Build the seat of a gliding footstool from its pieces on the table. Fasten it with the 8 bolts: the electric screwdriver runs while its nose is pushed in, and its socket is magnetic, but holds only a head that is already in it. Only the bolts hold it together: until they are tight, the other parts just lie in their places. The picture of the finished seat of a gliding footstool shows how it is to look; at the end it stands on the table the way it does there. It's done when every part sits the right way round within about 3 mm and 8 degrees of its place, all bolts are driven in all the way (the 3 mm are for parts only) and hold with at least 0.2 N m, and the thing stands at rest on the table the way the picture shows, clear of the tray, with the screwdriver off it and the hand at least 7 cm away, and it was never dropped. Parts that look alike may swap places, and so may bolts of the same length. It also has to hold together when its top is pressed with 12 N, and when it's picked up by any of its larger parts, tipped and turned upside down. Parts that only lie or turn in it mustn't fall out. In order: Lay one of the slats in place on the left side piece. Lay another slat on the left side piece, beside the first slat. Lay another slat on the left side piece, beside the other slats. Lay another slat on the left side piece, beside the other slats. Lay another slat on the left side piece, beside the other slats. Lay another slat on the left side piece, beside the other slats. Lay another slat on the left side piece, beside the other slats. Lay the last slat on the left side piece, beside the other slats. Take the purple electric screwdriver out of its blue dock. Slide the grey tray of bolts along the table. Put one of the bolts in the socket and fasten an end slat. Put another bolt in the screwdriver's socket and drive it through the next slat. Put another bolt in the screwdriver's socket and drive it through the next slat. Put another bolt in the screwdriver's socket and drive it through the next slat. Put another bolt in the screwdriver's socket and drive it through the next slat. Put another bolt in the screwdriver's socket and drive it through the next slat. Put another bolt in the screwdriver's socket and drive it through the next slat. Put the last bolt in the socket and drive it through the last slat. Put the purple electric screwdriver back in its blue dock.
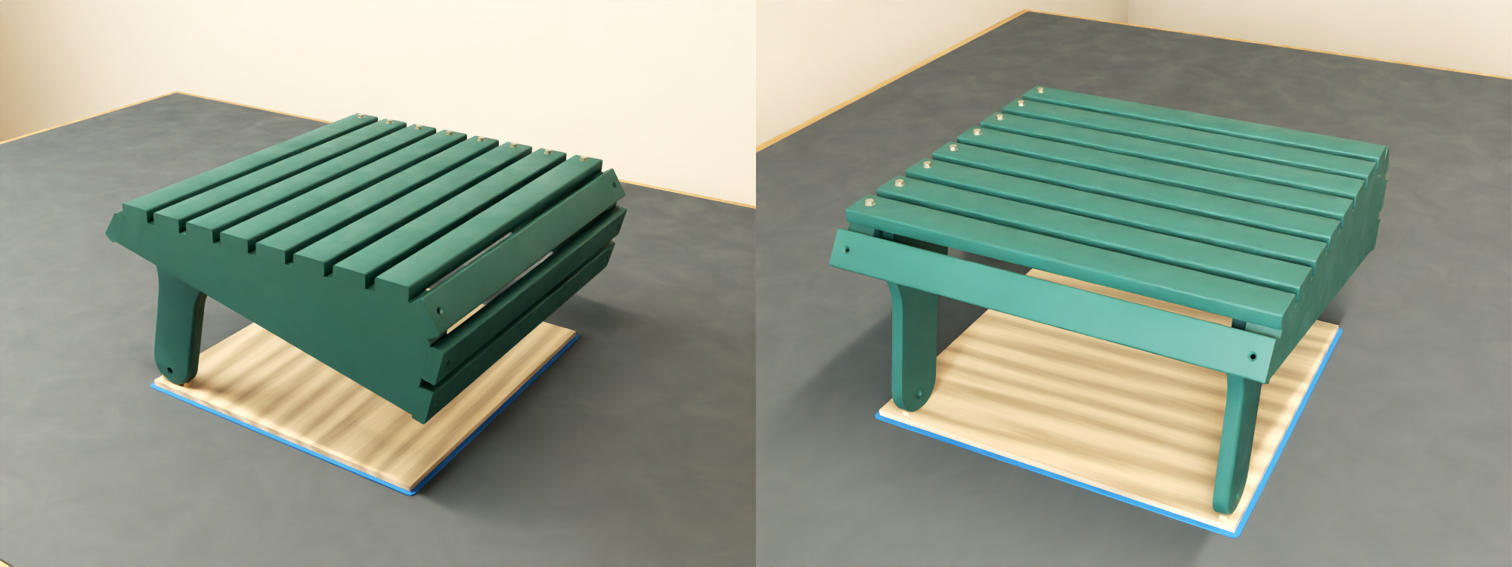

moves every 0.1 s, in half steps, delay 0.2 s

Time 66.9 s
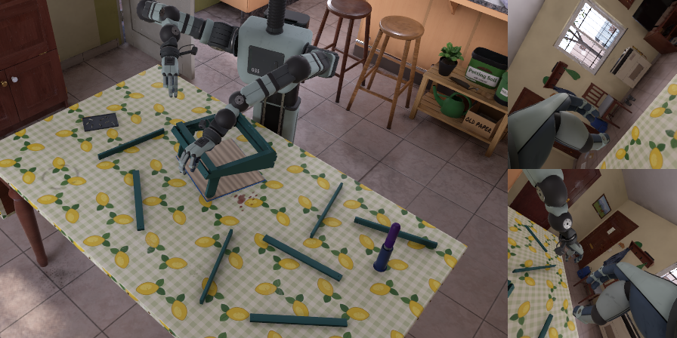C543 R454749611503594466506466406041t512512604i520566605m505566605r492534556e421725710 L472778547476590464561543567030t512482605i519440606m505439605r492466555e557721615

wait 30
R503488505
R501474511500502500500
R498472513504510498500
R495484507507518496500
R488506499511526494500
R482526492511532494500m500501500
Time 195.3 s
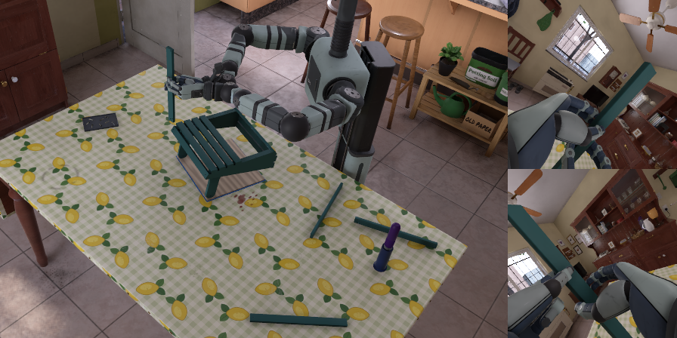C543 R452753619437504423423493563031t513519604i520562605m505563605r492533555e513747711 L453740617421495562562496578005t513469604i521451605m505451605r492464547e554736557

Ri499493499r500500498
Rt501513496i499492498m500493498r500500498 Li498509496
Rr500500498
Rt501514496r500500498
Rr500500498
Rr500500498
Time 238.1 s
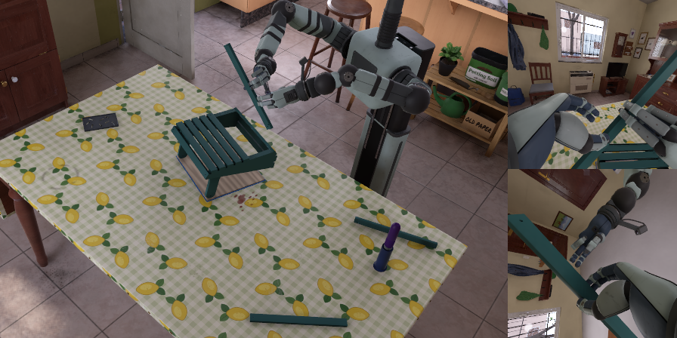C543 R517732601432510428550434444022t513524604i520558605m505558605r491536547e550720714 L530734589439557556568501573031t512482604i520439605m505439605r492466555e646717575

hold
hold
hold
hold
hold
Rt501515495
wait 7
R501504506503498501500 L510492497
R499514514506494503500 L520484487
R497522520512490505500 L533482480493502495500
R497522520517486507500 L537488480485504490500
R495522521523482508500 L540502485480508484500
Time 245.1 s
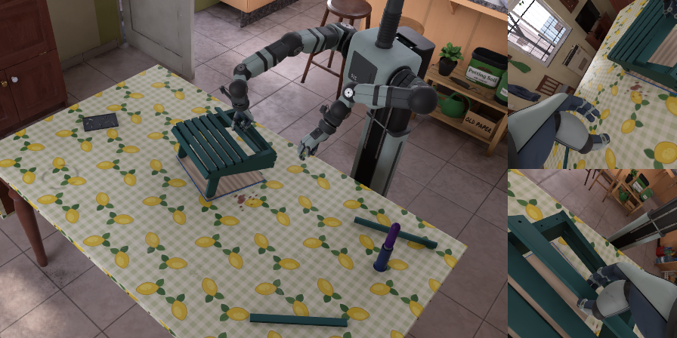C543 R510811643463591479578542546021t513524604i520558605m506558605r491536547e558738685 L573790585500600500587500549031t512482604i520439605m505439605r492466555e652716574

hold
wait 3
R505500504500502500500
R505506502500506500500
R507512501498510501500
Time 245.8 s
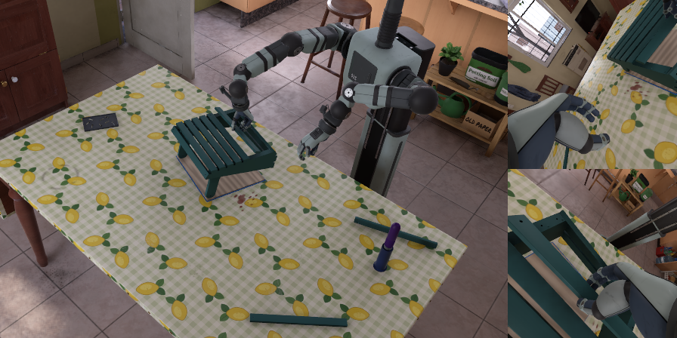C543 R510811643463591479578542546021t513524604i520558605m506558605r491536547e558738685 L573790585500600500587500549031t512482604i520439605m505439605r492466555e652716574

R505514502
R502510504
R502508504
R502506504
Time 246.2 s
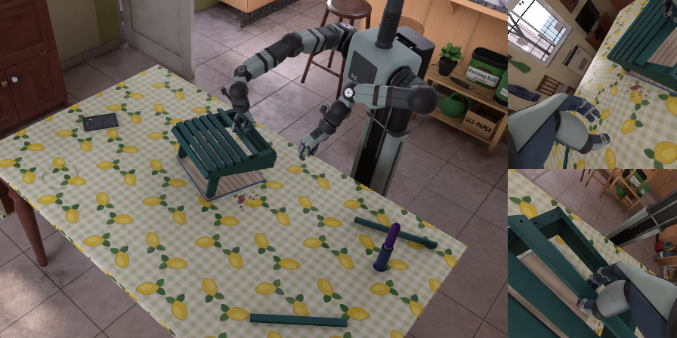C543 R511813643462590481580543542021t513524604i520558605m506558605r491536547e558739684 L573790585500600500587500549031t512482604i520439605m505439605r492466555e652716574

R501502502
R498500501i499492498
R496500500
R496500500
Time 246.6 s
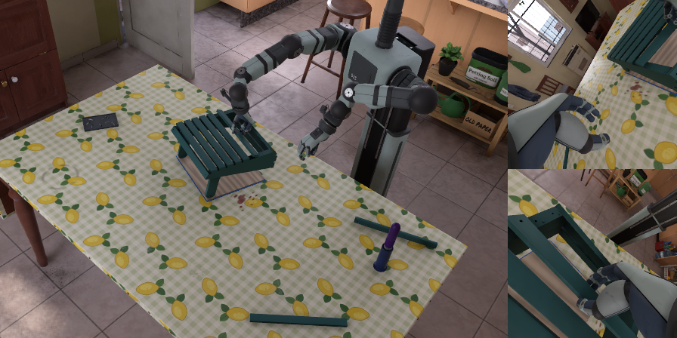C543 R511814642462590481580543542021t513524604i520557605m506558605r491536547e558740684 L573790586500600500587500549031t512482604i520439605m505439605r492466555e652716574

R498500501
R499502503
R499502503t501515495
hold
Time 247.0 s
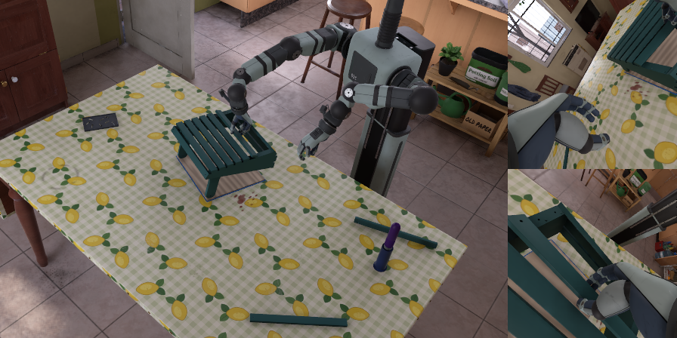C543 R509815642462591481580542542021t513524604i520558605m506558605r491536547e557742685 L573790585500600500587500549031t512482604i520439605m505439605r492466555e652716574

hold
R502500504
hold
hold
hold
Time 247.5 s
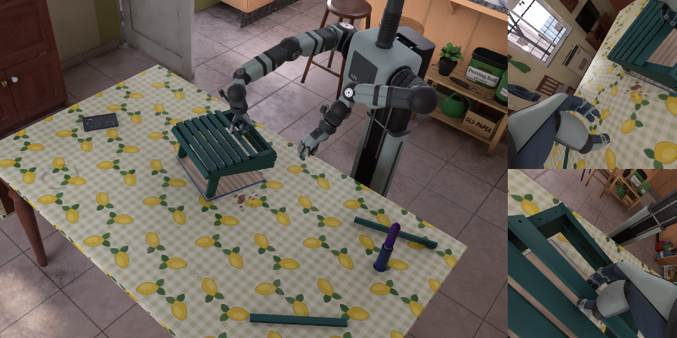C543 R509815641462591481580543542021t513524604i520557605m506558605r491536547e557743685 L573790585500600500587500549031t512482604i520439605m505439605r492466555e652716574

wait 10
Rt501510497i499495499m500496499
Rt500502500i500499500m500499500
R502502504t500499500i500501500m500501500
hold
hold
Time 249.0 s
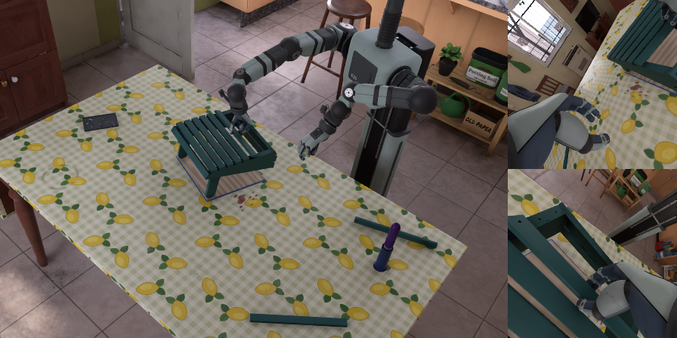C543 R509815642462591481580543542023t513523604i520558605m506559605r491536547e557743685 L573790586500600500587500549031t512482604i520439605m505439605r492466555e652716574

hold
Rt500498500i500502500m500502500r500500501
R505496504t500497500r500499502
R505494504i500501500m500501500
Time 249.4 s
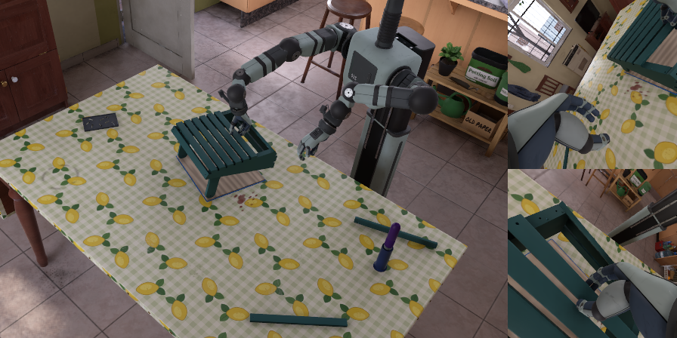C543 R509815641462590481580543542024t513522604i520559605m506559605r491536547e557744685 L573790585500600500587500549031t512482604i520439605m505439605r492466555e652716574

R506494503t500498500r500499503
R507490505r501499504
R509484509t500499500r501499505
R509478509r500499504
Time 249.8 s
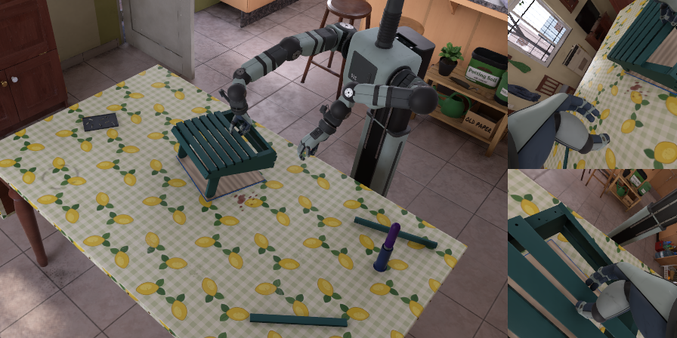C543 R509814641462590481580543542029t513519604i520560605m506561605r491535550e557743685 L573790585500600500587500549031t512482604i520439605m505439605r492466555e652716574

R508474507r500499503
R505472504
R504468503r500500501
R504470503
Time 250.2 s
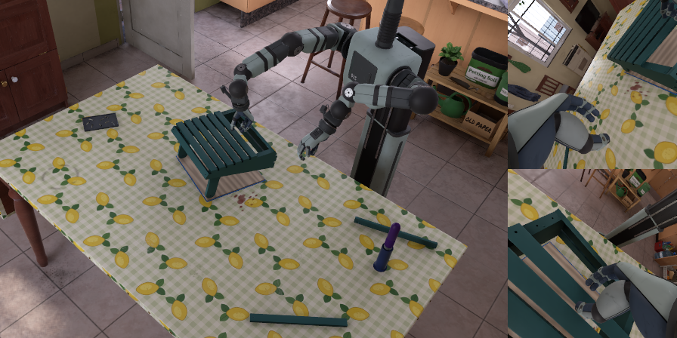C543 R510810642462590481580543542029t513519604i520560605m506561605r492534554e558738685 L573790586500600500587500549031t512482604i520439605m505439605r492466555e652716574

hold
R503494505
hold
hold
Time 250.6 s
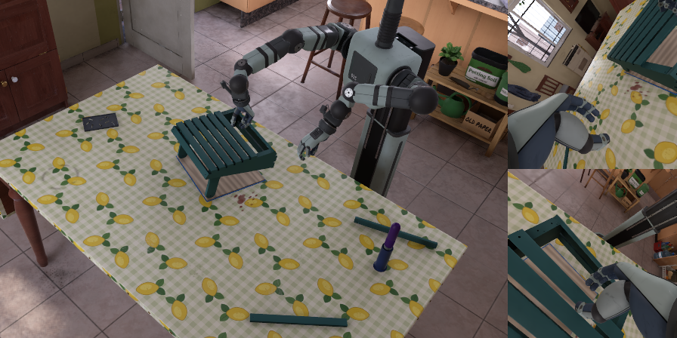C543 R511805642462590481580543542029t513519604i520560605m506561605r492534555e559735685 L573790585500600500587500549031t512482604i520439605m505439605r492466555e652716574

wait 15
R502490504
R503474505
R503456505
R502442504
R502440504
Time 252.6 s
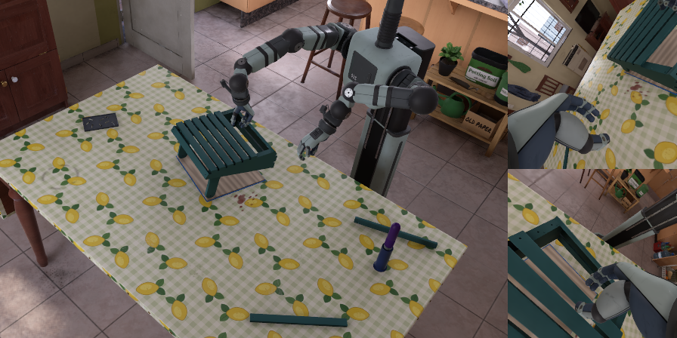C543 R510803642462590481580543542029t513519604i520560605m506561605r492534555e559734686 L573790585500600500587500549031t512482604i520439605m505439605r492466555e652716574

R504448503
R504464503
R502482504
R502494504
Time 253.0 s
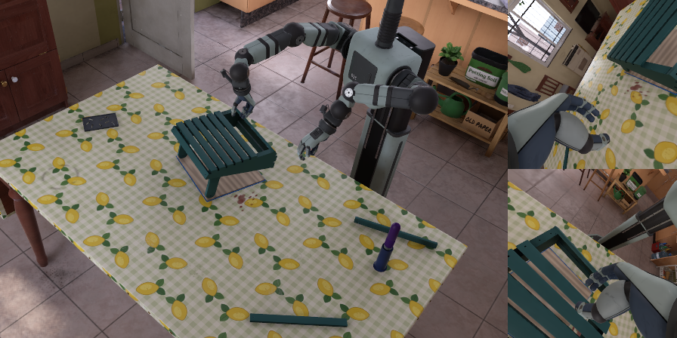C543 R510793642462590481580543542029t513519604i520560605m506561605r492534555e559729688 L573790586500600500587500549031t512482604i520439605m505439605r492466555e652716574

hold
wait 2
B501501500
B506505500
B515513500
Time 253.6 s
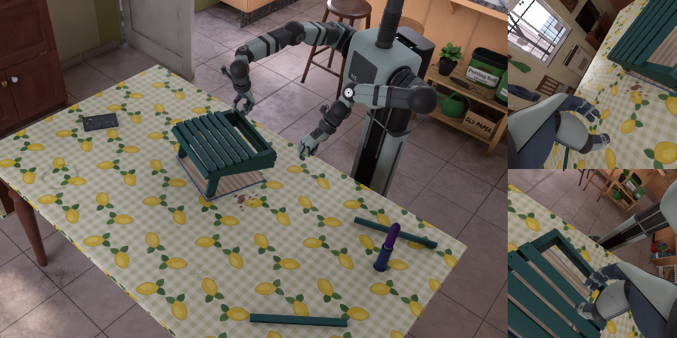C543 R510789642462590481580543542029t513519604i520560605m506561605r492534555e559728688 L573790585500600500587500549031t512482604i520439605m505439605r492466555e652716574

B526522500
B536530500
B543536500
B546539499
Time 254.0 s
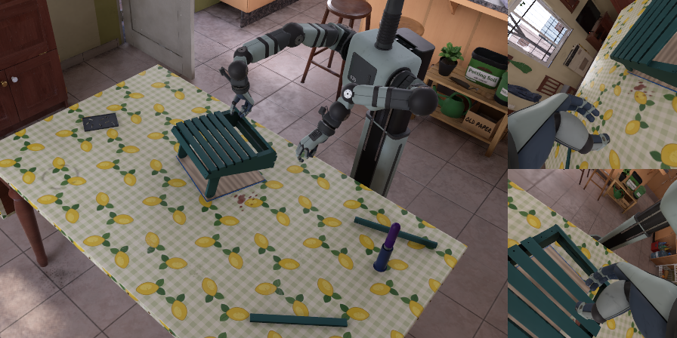C543 R508789637462590480580543542029t513519604i520560605m506561605r492534555e556729681 L570789580500600499587500549031t512482604i520439605m505439605r492466555e649716567

B545538499
B542535500
B536531500
B528524500
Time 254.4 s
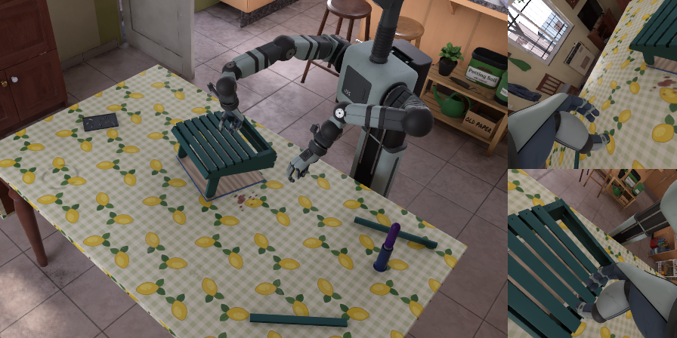C543 R499790612462591481580542542029t513519604i520560605m506561605r492534555e548728658 L561790555501600500587499549031t512482604i520439605m505439605r492466555e640716544

B517514500
hold
hold
hold
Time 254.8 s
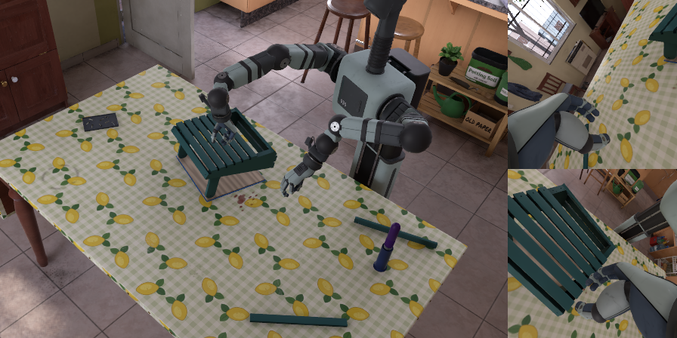C543 R494790597462591481580542543029t513519604i520560605m506561605r492534555e543727644 L556790540500600501587499549031t512482604i520439605m505439605r492466555e635716529

hold
hold
hold
hold
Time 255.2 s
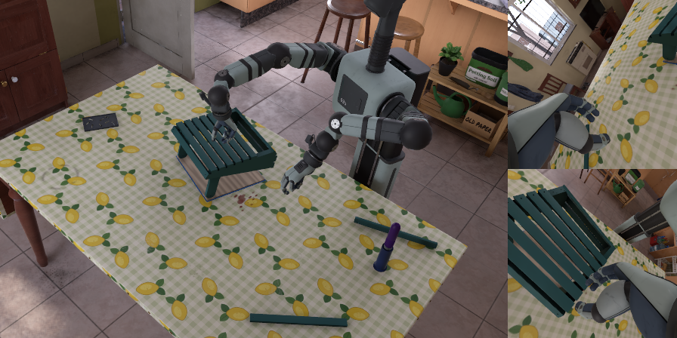C543 R494789599462590480580543542029t513519604i520560605m506561605r492534555e543728644 L556789542500600500587500549031t512482604i520439605m505439605r492466555e635716529

hold
hold
hold
hold
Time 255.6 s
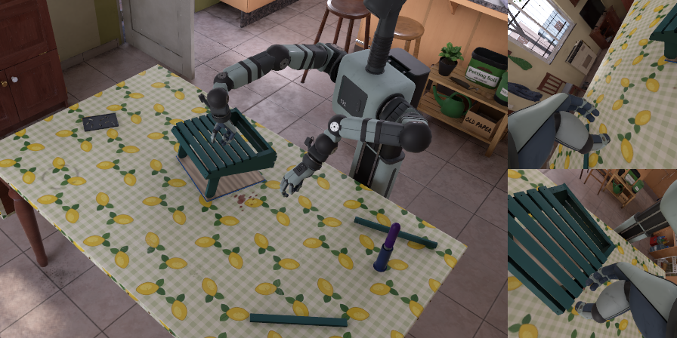C543 R494790597462591481580543542029t513519604i520560605m506561605r492534555e543728643 L556790541501600500587499549031t512482604i520439605m505439605r492466555e635716529

hold
hold
hold
hold
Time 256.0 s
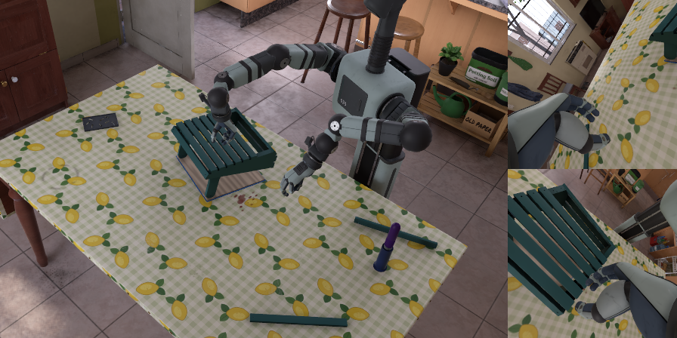C543 R494789598462590481580543542029t513519604i520560605m506561605r492534555e543728643 L556790541500600500587500549031t512482604i520439605m505439605r492466555e635716529

hold
hold
hold
hold
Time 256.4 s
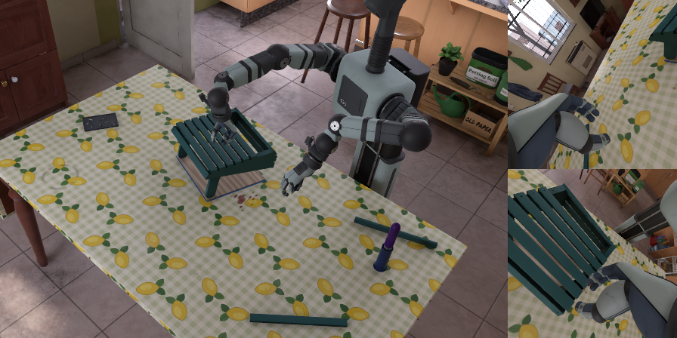C543 R494789598462590481580543542029t513519604i520560605m506561605r492534555e543728643 L556790541500600500587500549031t512482604i520439605m505439605r492466555e635716529

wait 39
L501494502
L503478501500498500500
L506468494500494500500
L508476482502484499500
L511494462504474498500
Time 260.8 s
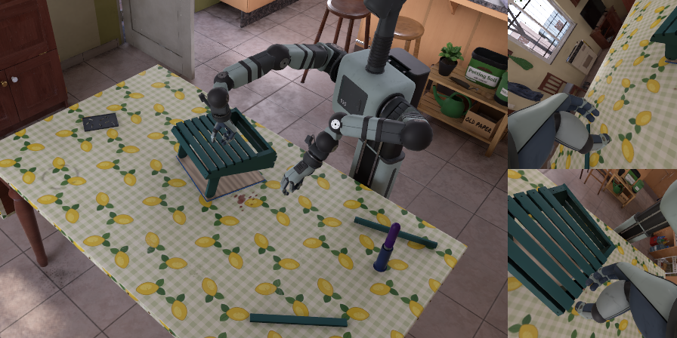C543 R494790598462590481580543542029t513519604i520560605m506561605r492534555e543728643 L556787541500600500587500550031t512482604i520439605m505439605r492466555e636715530

L512514439504466498500
L515528419504464498500t501502500i500498500m500497500
L517540409504464498500t501504500i500496500m500496500
L520548407502468499500t500502500i500498500m500498500
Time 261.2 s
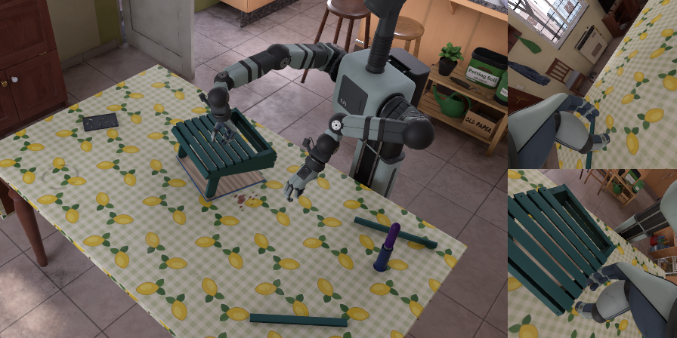C543 R494789598462590481580543542029t513519604i520560605m506561605r492534555e543728643 L558787531501600503575497566031t512482604i520439605m505439605r492466555e637715530

L520552410499470498500t500504500i500496500m500496500
L518552411499472498500t500504500i500496500m500496500e491540484
L518554411499474498500
L519558413499474498500
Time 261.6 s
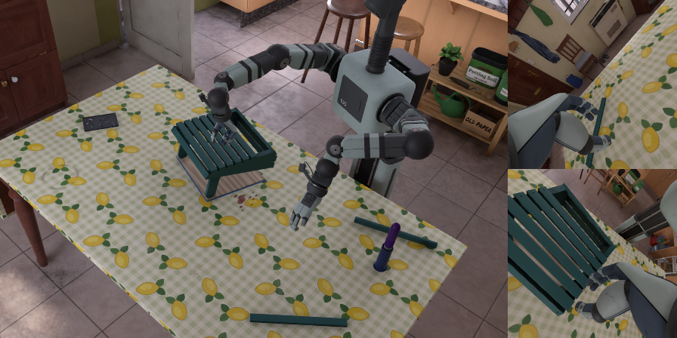C543 R494789598462590481580543542029t513519604i520560605m506561605r492534555e543728643 L562798511502600505558495581039t513486605i520435605m505435605r492466555e637721527

L521560412498474501500
L518562415498474501500
L518564415496474500500
L514564420496474500500
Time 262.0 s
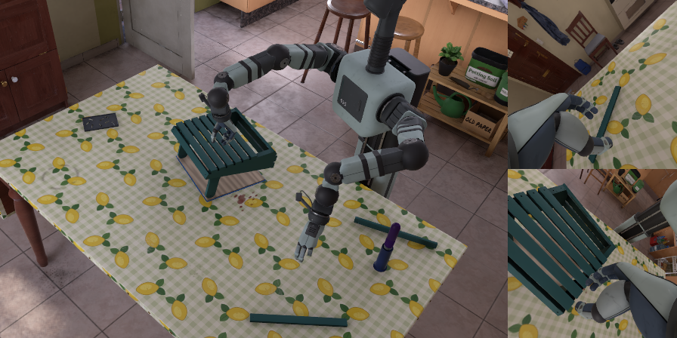C543 R494790598462590481580543542029t513519604i520560605m506561605r492534555e543728643 L565811492502600505542495591044t513489604i520432605m505432605r492466555e635729524

L513568423496472500500
L513570427496470502500
L512574434495470503500
L511574449494472501500
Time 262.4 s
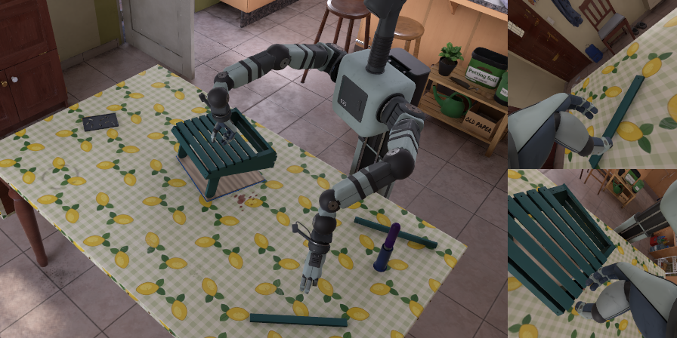C543 R494789598462590481580543542029t513519604i520560605m506561605r492534555e543728643 L568825474501600504523496597044t513489604i520432605m505432605r492466555e628738524

L509568466494476501500
L506560481496484502500
L504552495498492501500
L504540503
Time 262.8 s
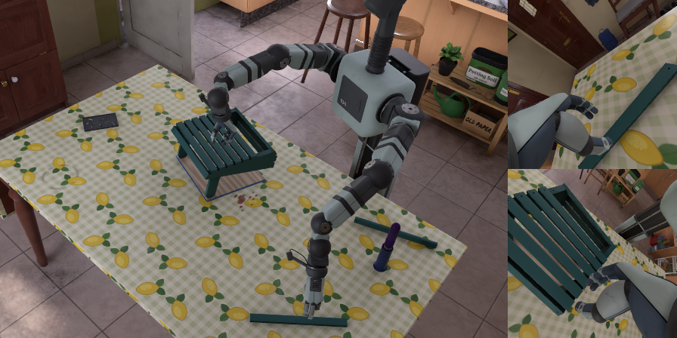C543 R494790598462590481580543542029t513519604i520560605m506561605r492534555e543728643 L570839464500600501506499600044t513489604i520432605m505432605r492466555e617753527

L505520504
L502502504498500501500
hold
hold
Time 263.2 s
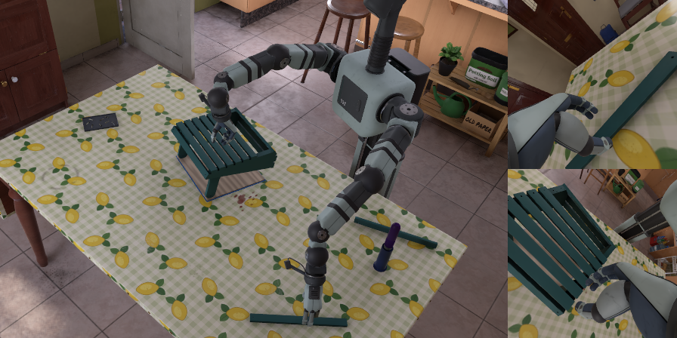C543 R494789598462590481580543542029t513519604i520560605m506561605r492534555e543728643 L570848463500600501502499600044t513489604i520432605m505432605r492466555e613763531

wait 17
L505504504
L505514504
L503520505
L502522504
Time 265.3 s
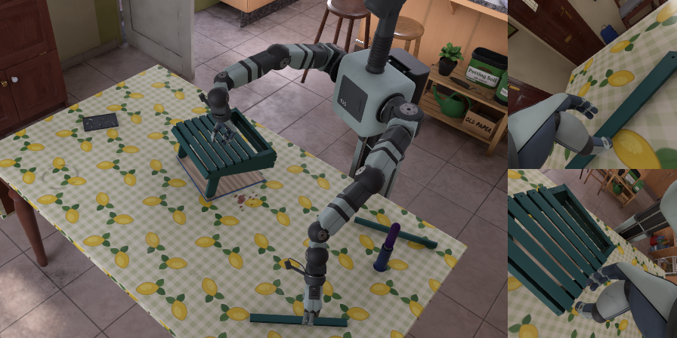C543 R494789598462590481580543542029t513519604i520560605m506561605r492534555e543728643 L570849463500600500502500600044t513489604i520432605m505432605r492466555e613763531

L502520504
L503516505t500499500
L501512506t500497500i500501500m500501500
L502508504t500491499i499504500m500504499r500500499
